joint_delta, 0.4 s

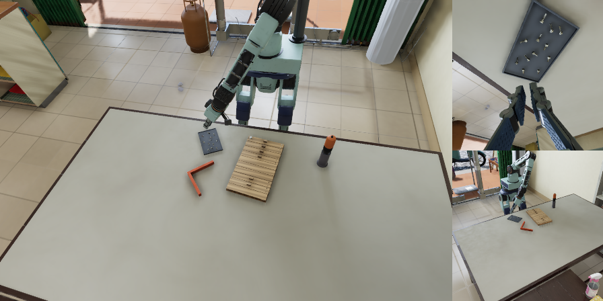R joints -15 52 -36 118 2 22 99, 385 -232 81, -17 -43 -89, 93 -36 0, 12. Torso joints 408. Base. Camera 1201 130 1025, -57 -20 -80, -23 97 -8

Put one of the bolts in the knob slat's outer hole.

R493547488447544573566500 B500500500
